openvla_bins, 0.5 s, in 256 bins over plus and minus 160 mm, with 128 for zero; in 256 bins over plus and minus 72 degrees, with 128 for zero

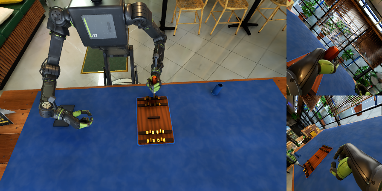R -270 112 762, 82 -14 55, 45 75 -48, 2, tips 18 35 107, 18 60 108, 6 44 74, -10 40 66, -21 39 59. L 15 -37 788, -74 55 -38, -66 -54 51, 0, tips 35 -64 102, 20 -37 68, 6 -36 68, -9 -32 64, -22 -31 61. Base. Camera 824, -2 -53 -85

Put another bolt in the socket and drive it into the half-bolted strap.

128 128 128 128 128 128 4 128 128 128 128 128 128 128 128 128 128 128 128 128 128 128 128 128 128 128 128 128 0 128 128 128 128 128 128 128 128 128 128 128 128 128 128 128 128 128 128
